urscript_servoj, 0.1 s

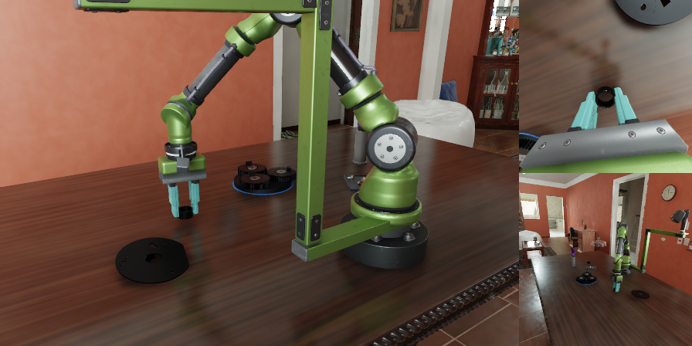R joints -35 34 8 103 -20 51 43, 322 285 792, 0 0 -100, 17 99 0, 33. Camera -494 604 1175, 80 -51 -33, -54 -84 0
servoj([-0.6172, 0.6009, 0.1385, 1.7900, -0.3492, 0.8828, 0.7571])
rq_move(165)

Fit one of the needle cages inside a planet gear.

servoj([-0.5705, 0.5323, 0.1470, 1.7980, -0.3398, 0.9436, 0.6946])
rq_move(192)
